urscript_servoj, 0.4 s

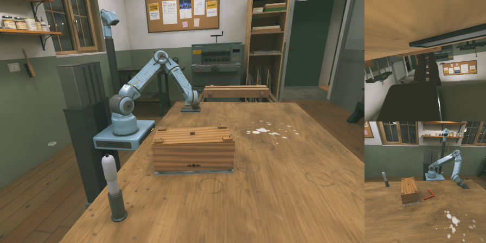R joints -63 52 -48 118 89 87 14, 473 362 35, 11 79 -61, -99 14 0, 6. Torso joints 403. Base. Camera 661 -1092 479, -20 91 -35, 98 19 -5
servoj([-1.0953, 0.9021, -0.8309, 2.0658, 1.5530, 1.5236, 0.2436])
rq_move(234)
set_torso([0.403])
set_base([0.000, 0.000, 0.0000])

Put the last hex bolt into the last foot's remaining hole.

servoj([-0.9804, 0.7632, -0.9037, 1.9512, 1.0245, 1.5550, 0.2965])
rq_move(237)
set_torso([0.404])
